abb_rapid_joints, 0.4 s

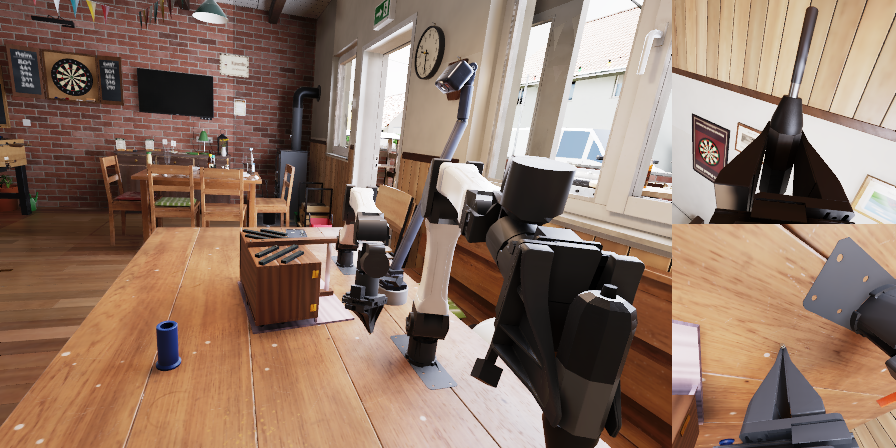R joints 78 53 48 65 93 39, 148 202 29, 10 23 -97, -62 77 12, 1. L joints -70 1 97 1 86 0, 243 774 309, 40 90 -17, -91 40 -1, 34. Camera 474 923 483, -28 -93 -24, -96 27 7
T_ROB_R: MoveAbsJ [77.8,53.2,47.9,65.0,92.6,39.3], vmax, fine, tool0;
T_ROB_R: g_MoveTo 1.4;
T_ROB_L: MoveAbsJ [-70.3,0.7,97.5,1.5,85.8,0.0], vmax, fine, tool0;
T_ROB_L: g_MoveTo 34.2;

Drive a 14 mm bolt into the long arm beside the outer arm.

T_ROB_R: MoveAbsJ [76.4,38.8,70.1,60.0,92.9,29.6], vmax, fine, tool0;
T_ROB_R: g_MoveTo 0.0;
T_ROB_L: g_MoveTo 22.7;
